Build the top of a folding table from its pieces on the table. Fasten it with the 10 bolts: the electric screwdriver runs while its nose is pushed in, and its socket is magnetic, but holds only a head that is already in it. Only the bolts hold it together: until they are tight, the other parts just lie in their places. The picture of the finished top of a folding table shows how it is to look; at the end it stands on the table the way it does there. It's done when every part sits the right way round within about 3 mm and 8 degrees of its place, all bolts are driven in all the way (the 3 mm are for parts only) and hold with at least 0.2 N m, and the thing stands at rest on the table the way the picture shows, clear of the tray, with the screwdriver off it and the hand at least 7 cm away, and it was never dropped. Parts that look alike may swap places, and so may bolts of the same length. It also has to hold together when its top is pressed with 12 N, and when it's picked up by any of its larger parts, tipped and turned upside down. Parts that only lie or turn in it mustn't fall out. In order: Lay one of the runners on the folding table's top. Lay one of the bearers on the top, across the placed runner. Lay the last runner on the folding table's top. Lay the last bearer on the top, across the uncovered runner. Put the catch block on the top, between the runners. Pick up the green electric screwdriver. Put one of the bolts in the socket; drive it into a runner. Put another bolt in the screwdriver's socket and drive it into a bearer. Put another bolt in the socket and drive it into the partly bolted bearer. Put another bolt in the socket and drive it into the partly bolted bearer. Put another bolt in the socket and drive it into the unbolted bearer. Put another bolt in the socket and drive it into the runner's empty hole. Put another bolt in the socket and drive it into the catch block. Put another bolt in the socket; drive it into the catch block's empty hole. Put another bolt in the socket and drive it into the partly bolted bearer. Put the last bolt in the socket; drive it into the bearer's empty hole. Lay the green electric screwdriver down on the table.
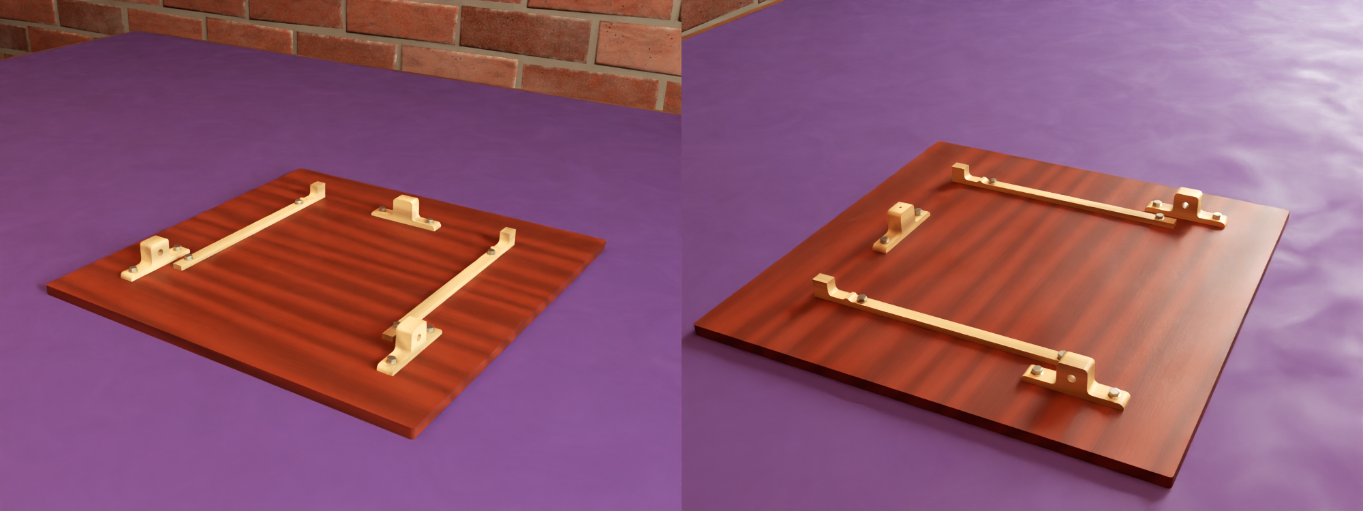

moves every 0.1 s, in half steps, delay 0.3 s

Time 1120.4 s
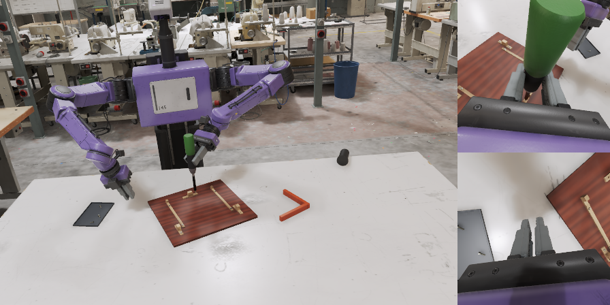C526 R394690557522595520597476503011e329606608 L451663572444547432423500563031e547608654

R435504505464462503500e434514553
R435504505463462504500 L498498501
R436504507463464504500
R437502509463464504500
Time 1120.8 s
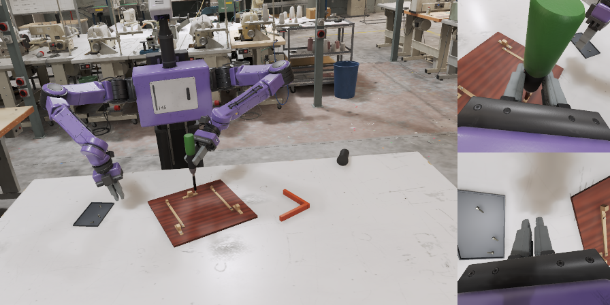C526 R384690558517598505594482527010e319605615 L451663572444547432423500563031e547608654

R441502508465464505500
R442502505465464505500
R450512503470470505500
R459528502476476503500
